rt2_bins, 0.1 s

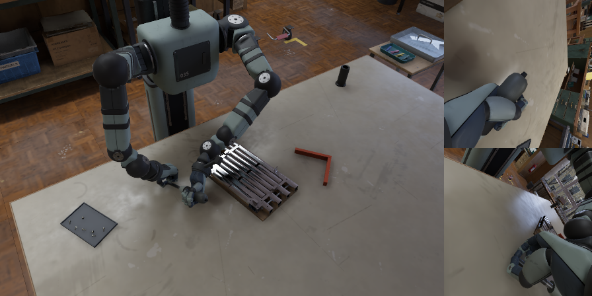R 372 -247 -3, 6 3 -100, -27 96 1, 0, tips 17 33 90, 16 44 91, 5 37 54, -9 36 48. L 511 -262 65, 29 -93 20, -46 5 88, 0, tips 31 -54 86, 16 -28 62, 5 -27 61, -7 -24 57. Base. Camera 1101 -506 939, -59 38 -71, 54 84 1

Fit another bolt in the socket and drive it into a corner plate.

0 128 128 128 128 128 128 255 128 128 128 128 128 128 128 128 128 128 128 128 128 128 127 128 128 128 255 128 128 128 128 128 128 128 128 128 128 128 128 128 128 128
